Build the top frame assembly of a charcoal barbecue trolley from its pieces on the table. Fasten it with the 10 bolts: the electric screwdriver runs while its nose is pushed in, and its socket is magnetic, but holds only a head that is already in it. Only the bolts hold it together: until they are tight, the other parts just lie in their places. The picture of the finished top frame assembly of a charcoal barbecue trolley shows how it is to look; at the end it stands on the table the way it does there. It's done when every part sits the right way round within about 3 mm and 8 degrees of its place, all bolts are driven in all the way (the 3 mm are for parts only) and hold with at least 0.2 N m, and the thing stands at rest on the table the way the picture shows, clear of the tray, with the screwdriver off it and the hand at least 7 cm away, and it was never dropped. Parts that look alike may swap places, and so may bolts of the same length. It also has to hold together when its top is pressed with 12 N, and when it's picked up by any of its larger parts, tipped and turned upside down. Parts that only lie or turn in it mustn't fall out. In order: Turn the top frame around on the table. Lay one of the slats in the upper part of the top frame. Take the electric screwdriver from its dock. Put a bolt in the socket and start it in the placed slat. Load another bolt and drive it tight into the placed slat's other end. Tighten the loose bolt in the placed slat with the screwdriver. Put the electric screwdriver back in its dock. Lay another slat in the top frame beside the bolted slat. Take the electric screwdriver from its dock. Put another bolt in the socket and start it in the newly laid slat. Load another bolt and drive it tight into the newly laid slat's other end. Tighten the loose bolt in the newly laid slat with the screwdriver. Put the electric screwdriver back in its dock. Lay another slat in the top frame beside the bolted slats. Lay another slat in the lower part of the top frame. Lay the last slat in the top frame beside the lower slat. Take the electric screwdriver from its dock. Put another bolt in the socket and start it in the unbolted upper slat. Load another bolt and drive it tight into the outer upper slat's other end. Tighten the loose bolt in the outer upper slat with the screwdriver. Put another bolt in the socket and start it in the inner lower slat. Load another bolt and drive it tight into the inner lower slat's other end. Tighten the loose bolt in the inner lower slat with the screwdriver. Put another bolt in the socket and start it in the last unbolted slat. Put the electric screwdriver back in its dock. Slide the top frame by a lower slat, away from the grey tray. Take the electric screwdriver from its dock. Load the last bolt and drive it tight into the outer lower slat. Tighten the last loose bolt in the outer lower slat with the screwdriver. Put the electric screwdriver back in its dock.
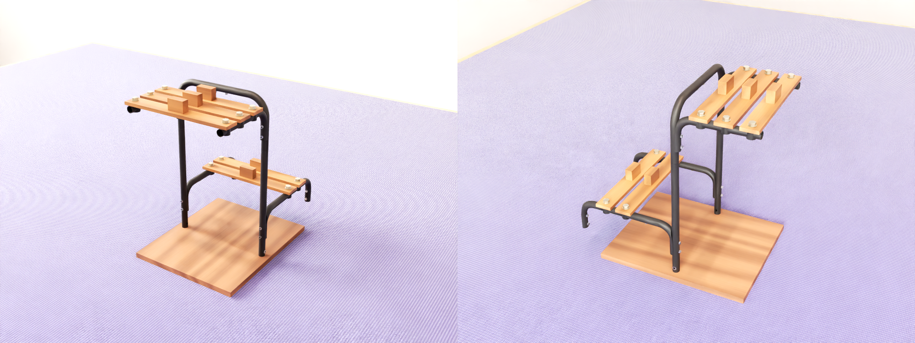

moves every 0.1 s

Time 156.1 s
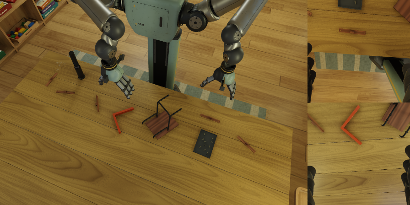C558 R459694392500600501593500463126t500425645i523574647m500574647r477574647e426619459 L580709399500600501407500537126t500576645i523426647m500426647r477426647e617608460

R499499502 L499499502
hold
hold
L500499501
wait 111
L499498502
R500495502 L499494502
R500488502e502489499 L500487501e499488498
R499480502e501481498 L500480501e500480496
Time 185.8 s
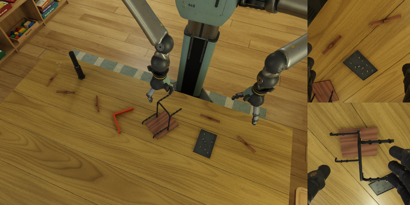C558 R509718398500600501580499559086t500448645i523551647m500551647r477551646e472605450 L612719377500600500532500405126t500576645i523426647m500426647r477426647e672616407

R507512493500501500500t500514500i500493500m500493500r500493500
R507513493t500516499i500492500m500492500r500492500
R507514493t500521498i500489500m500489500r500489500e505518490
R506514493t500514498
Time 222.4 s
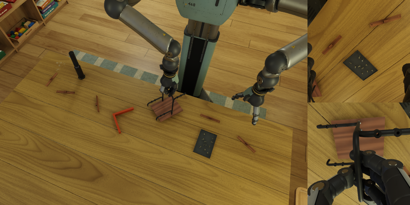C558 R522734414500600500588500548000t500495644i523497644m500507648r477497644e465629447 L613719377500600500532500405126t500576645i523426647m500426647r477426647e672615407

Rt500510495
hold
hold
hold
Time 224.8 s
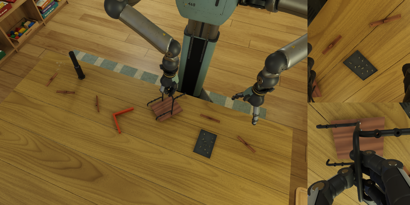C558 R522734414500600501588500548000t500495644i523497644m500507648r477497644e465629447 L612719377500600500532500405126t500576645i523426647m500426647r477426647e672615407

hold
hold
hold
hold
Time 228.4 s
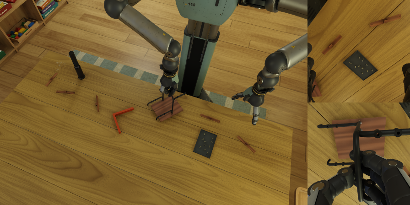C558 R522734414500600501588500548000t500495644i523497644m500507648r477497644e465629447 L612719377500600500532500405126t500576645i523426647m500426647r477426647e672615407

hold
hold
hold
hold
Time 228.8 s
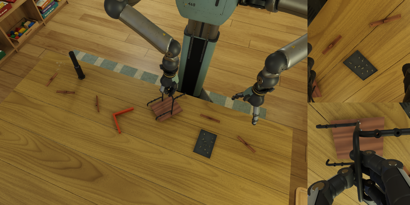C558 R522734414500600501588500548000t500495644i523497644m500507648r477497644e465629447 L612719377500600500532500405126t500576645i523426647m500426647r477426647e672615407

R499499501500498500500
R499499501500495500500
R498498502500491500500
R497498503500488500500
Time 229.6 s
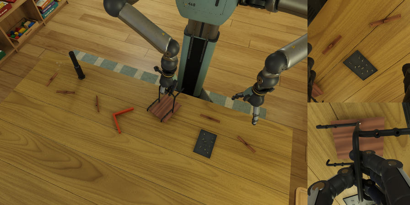C558 R520734415500600500565500576000t500495644i523496644m500507648r477497644e465627448 L613719377500600500532500405126t500576645i523426647m500426647r477426647e672615407

R495499503500482500500
R496499503500482500500
R496499502500482500500e501493500
R496499502500481500500
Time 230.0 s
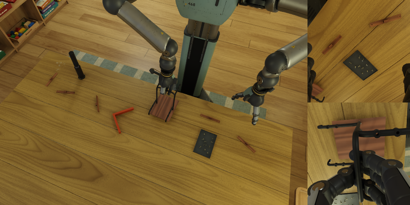C558 R518734415500600500542500591000t500495644i523496644m500507648r477497644e464625448 L612719377500600500532500405126t500576645i523426647m500426647r477426647e672615407

R496498502500481500500
R496499503500482500500
R496498503500482499500
R496498503500482499500
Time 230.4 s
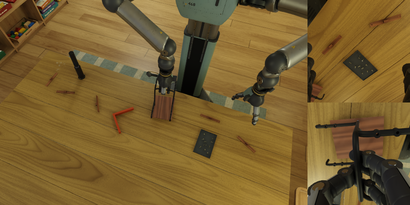C558 R516734415500600501515499599000t500495644i523496644m500507648r477497644e464623449 L613719377500600500532500405126t500576645i523426647m500426647r477426647e672615407

R496499503500482500500i500499500
R497499503500482500500
R497499502500481500500
R496499502500482500500i500499499
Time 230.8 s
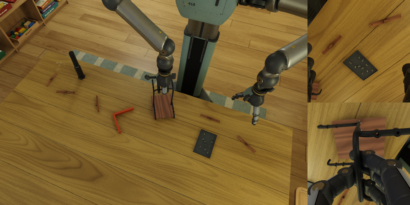C558 R515734416500600501487499599000t500495644i523496644m500507648r477497644e464621449 L613719377500600500531500405126t500576645i523426647m500426647r477426647e672615407

R496499502499482500500e502493500
R496499503499481500500
R496499503500481500500
R496499503500482500500
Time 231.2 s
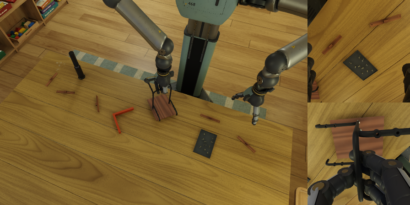C558 R513734417500600501460500592000t500495644i523496644m500507648r477497644e464618450 L612719377500600500532500405126t500576645i523426647m500426647r477426647e672615407

R496499502500482500500
R496499502500482500500
R497499503500482500500r500498499
R497499504500482500500
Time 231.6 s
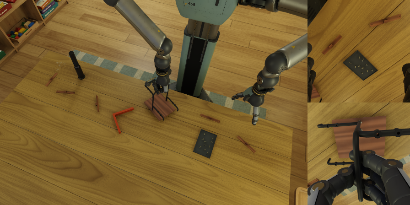C558 R512734417500600501437499577000t500495644i523496644m500507648r477497644e464617450 L612719377500600500532500405126t500576645i523426647m500426647r477426647e672615407

R496498503500482500500
R495498502500481500500
R496499502500482500500
R497499503500482500500e495505503
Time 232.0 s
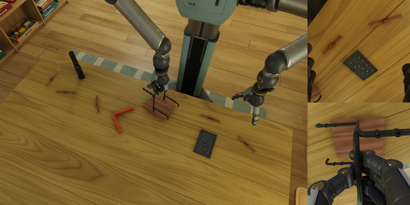C558 R511734418499600501418499557000t500495644i523496644m500507648r477496644e464615451 L612719377500600500532500405126t500576645i523426647m500426647r477426647e672615407

R496499503500481500500
R496500502500482500500
R496499502500482500500
R496499503500481500500e496502502
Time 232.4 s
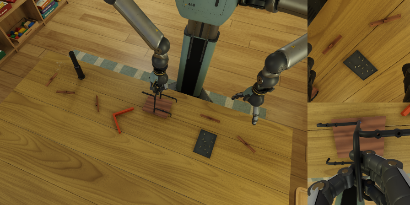C558 R509735418499600501405499532000t500495644i523496644m500507648r477496644e463615451 L612719377500600500532500405126t500576645i523426647m500426647r477426647e672616407

R496499503499482499500e492507503
R496500503500483499500
R496502502500485500500
R497504502500488500500
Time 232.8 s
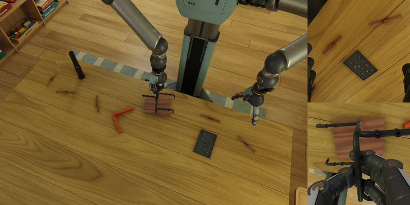C558 R508735419500600501400500508000t500495644i523496644m500507648r477496644e461617452 L612719377500600500532500405126t500576645i523426647m500426647r477426647e671615407

R499505502499492500500
R500507502
R500507502500499500500e500511498
R499506501
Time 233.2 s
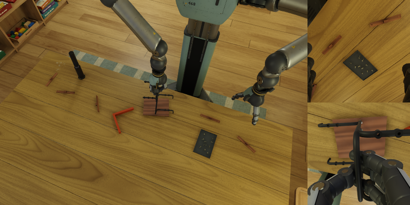C558 R508739419500600500400500502000t500495644i523496644m500507648r477496644e461619452 L613719377500600500532500405126t500576645i523426647m500426647r477426647e672615407

R499505500e497513500
R500504501
R500503502
R500502501t500504498i500504501m500493497r500504501
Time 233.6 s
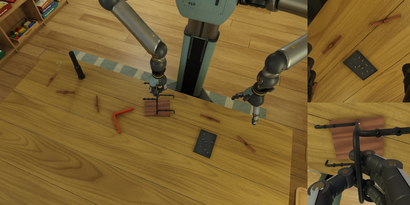C558 R508741418500600500400500502000t500495644i523496644m500507648r477495644e460622452 L612719377500600500532500405126t500576645i523426647m500426647r477426647e672615407

hold
Rt500505498
Rt500509496i500500499m500491496r500500499
R499499502i500498499r500499499
Rt500509495
Rt500509495i500499500m500490495
hold
Rr500499500
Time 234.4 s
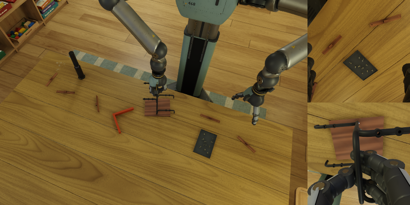C558 R508741419500600500400500503000t500496643i523498644m500508648r477498644e460623452 L613719377500600500532500405126t500576645i523426647m500426647r477426647e672615407

hold
Rt500509496m500489496
hold
hold
Rt500507496m500490496r500501500
Rt500506497i500501501
hold
Rt500507496
hold
hold
Ri500499499
Rm500489496
hold
Rt500508496r500499500
hold
hold
Rt500507496
Rr500501500
hold
hold
Rt500508496r500499500
hold
Rr500499500
hold
Rr500501500
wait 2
Rr500499500
Rr500499500
hold
Rr500501500
Rt500507496r500501500
Rt500506497i500502500m500491496r500502500
Rt500500499i500506501m500495497r500506501
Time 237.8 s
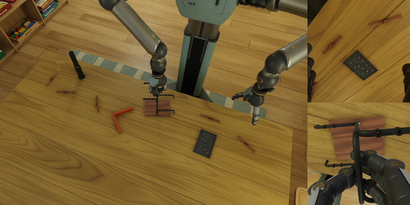C558 R508741419500600500400500503000t500496643i523498644m500508648r477498644e460623452 L612719377500600500532500405126t500576645i523426647m500426647r477426647e672615407

Rt500495501i500510502m500500498r500510502
Rt500494502i500510503m500501499r500509503
Rt500495501r500506502
Rt500498501i500502501r500502501
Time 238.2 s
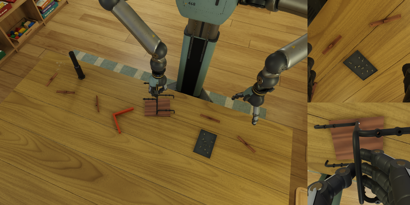C558 R508741419500600500400500503001t500491645i523508646m500509647r477508647e460623452 L612719377500600500532500405126t500576645i523426647m500426647r477426647e672615407

Rt500496500i500504500m500503500r500504500
Rt500495500i500504500m500504500r500505500
Ri500504500
hold
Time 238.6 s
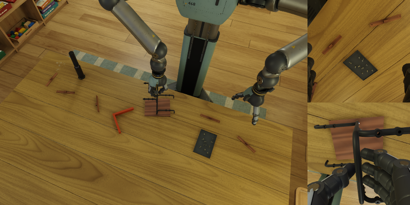C558 R508741419500600500400500503008t500486645i523512647m500512647r477512647e460623452 L612719377500600500532500405126t500576645i523426647m500426647r477426647e672615407

hold
hold
Rt500496500i500504500m500504500r500504500
Rt500495500i500505500m500506500r500505500
Rm500505500
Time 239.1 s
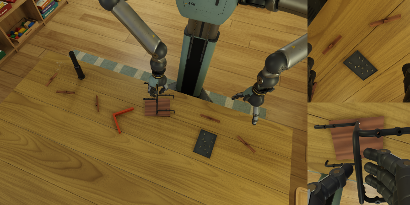C558 R508741419500600500400500503015t500483645i523516647m500516647r477516647e460623452 L612719377500600500532500405126t500576645i523426647m500426647r477426647e672615407

hold
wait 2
Rt500496500i500504500m500503500r500504500
Rt500497500i500502500m500502500r500502500
R500495501t500497500i500503500m500503500r500503500
